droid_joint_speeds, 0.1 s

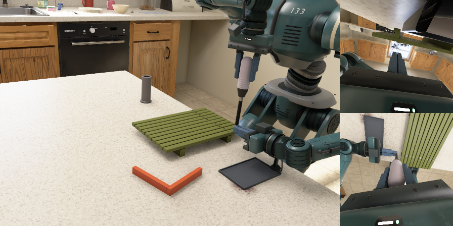R joints 105 -12 -92 66 105 -91 55, 418 148 237, 0 0 -100, 40 -92 0, 34. L joints 23 52 -45 87 145 -64 77, 417 156 67, 2 -99 -11, 100 2 0, 1. Torso joints 343. Base. Camera 1098 768 485, -52 -76 -39, -84 54 7

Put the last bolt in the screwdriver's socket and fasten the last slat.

[0.00, 0.00, 0.00, 0.00, 0.00, 0.00, 0.00, 1.00, 0.00, 0.00, 0.00, 0.00, 0.00, 0.00, 0.00, 1.00, 0.000, 0.000, 0.000, 0.00]
